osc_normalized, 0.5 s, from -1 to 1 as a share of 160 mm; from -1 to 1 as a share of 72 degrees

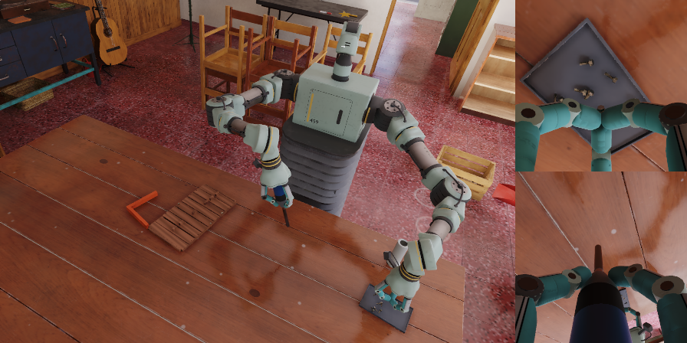R 522 11 223, -9 31 -95, -57 76 31, 21, tips 0 -19 146, 15 8 146, -19 8 146. L 563 425 35, 1 -4 -100, -96 28 -2, 0, tips 0 9 131, 7 -4 131, -7 -4 131. Base. Camera 1289 244 997, -71 -30 -64, -45 89 8

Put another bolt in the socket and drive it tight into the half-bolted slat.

[-0.002, 0.003, -0.002, 0.000, 0.000, 0.000, 0.91, 0.000, 0.000, 0.000, 0.000, 0.000, 0.000, 0.000, 0.000, 0.000, -0.057, -0.384, 0.035, -0.121, -0.140, -0.721, 0.99, 0.000, 0.000, 0.000, 0.000, 0.000, 0.000, 0.000, 0.006, 0.001, 0.000, 0.000, 0.000]
